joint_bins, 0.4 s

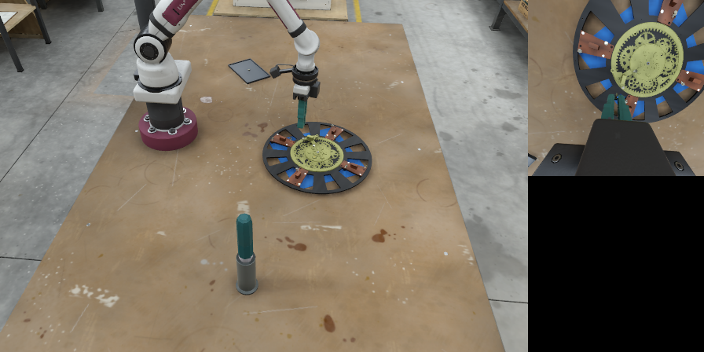R joints -2 37 107 -12 42 6, 396 11 822, 0 -1 -100, -24 -97 1, 6. Camera 385 -996 1563, -7 72 -69, 100 10 0

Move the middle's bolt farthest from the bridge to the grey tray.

81 114 160 135 106 160 16
